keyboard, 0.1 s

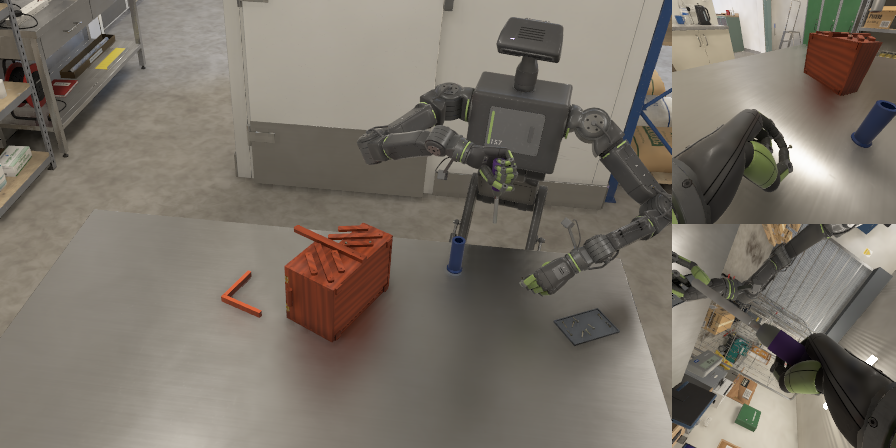R 451 928 1401, 38 18 -91, 92 3 39, 0, tips 36 63 103, 20 36 70, 5 35 70, -9 31 65, -21 38 54. L 544 1263 1419, -51 77 39, 68 8 73, 0, tips 18 -41 105, 19 -53 107, 6 -45 63, -10 -43 56, -22 -41 51. Base. Camera 2090, 1 60 80, 100 -1 0

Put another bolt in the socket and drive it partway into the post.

R> d12 f1 s9 L> d1 r4 s1 i2 q3 j2
